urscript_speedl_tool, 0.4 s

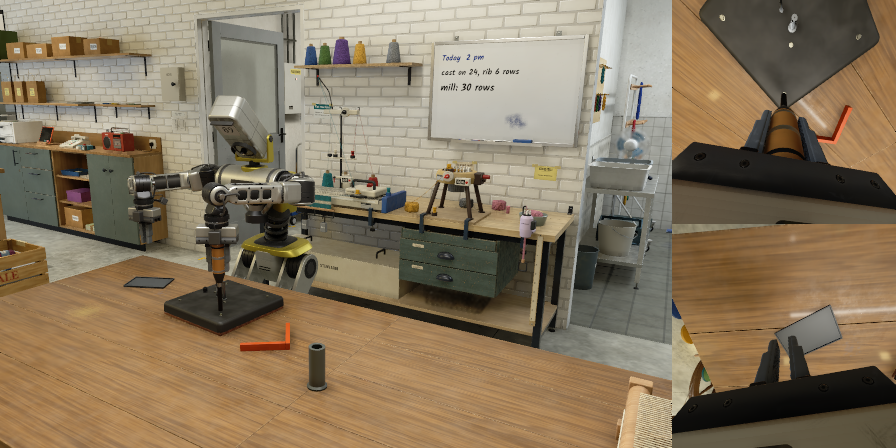R -692 524 1904, 0 100 0, 92 0 -38, 14. L -329 477 1448, -1 100 0, 100 1 2, 35. Base. Camera 666, 0 24 97, 100 0 0

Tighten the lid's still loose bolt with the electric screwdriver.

speedl(in_tool([0.000, 0.000, 0.000, 0.00, 0.00, 0.00]), a=5) # right
rq_move(223) # right
speedl(in_tool([-0.003, 0.002, 0.009, 0.00, 0.00, 0.00]), a=5) # left
rq_move(196) # left
set_base([0.000, 0.000, 0.000])
